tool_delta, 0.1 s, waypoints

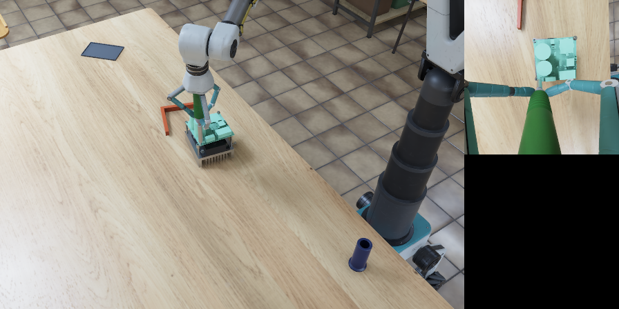R -79 967 1060, 1 100 6, 98 0 -18, 21, tips 0 -19 165, 13 6 165, -16 8 166. Base. Camera 1141, 1 72 69, 100 -1 0

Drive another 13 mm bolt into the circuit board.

R501501500500501500486t500517491i485492488m522486484 B500500500
